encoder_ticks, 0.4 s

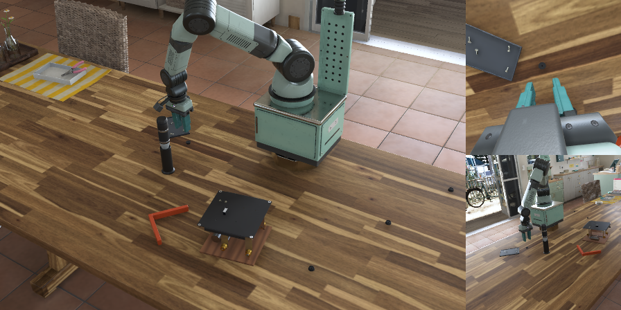R joints 38 51 -33 118 50 28 78, 161 -402 91, -8 0 -100, 9 100 0, 34. Camera 1577 808 1263, -67 -47 -58, -55 83 -4
2479,2625,1677,3394,2612,2363,2932,34

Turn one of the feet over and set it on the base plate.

2537,2692,1739,3373,2680,2307,2913,37
